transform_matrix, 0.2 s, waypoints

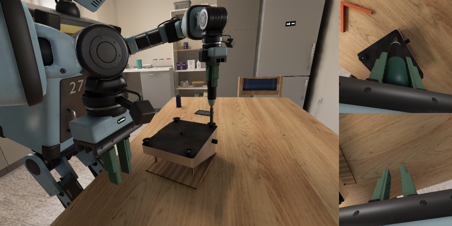R 395 -306 216, 0 0 -100, -18 -98 0, 20. L 541 116 303, 0 0 -100, 50 -87 0, 33. Base. Camera 566 -530 419, -27 90 -34, 96 27 -7
right matrix: 0.984 -0.178 -0.002 0.395 -0.178 -0.984 0.004 -0.306 -0.003 -0.004 -1.000 0.216; gripper: 0.020
left matrix: 0.867 0.498 0.002 0.541 0.498 -0.867 0.003 0.116 0.003 -0.002 -1.000 0.303; gripper: 0.033
base: 0.000 0.000 0.000

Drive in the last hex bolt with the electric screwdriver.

right matrix: 0.984 -0.179 -0.001 0.396 -0.179 -0.984 0.007 -0.306 -0.002 -0.006 -1.000 0.217
left matrix: 0.874 0.485 0.002 0.539 0.485 -0.874 0.004 0.116 0.004 -0.002 -1.000 0.298; gripper: 0.023
